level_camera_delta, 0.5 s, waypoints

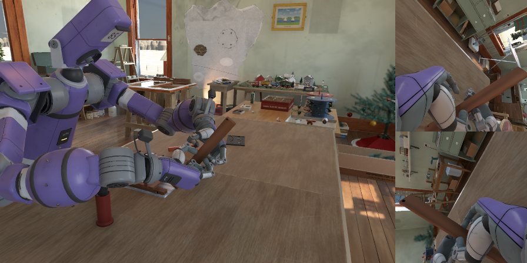R 16 255 638, 43 -14 89, 75 60 -27, 11, tips 17 28 107, 17 64 108, 7 45 63, -10 43 56. L 16 262 658, -45 12 -89, -74 -61 28, 24, tips 16 -20 107, 16 -74 108, 6 -44 74, -10 -40 66. Base. Camera 1237, 1 29 96, 100 -2 0

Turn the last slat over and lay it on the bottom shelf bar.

R500500500500500500489t501505497i501493497m500500500r500499500 L486508475500500501501t500500500i500500500m500500499r500500500 B500500500
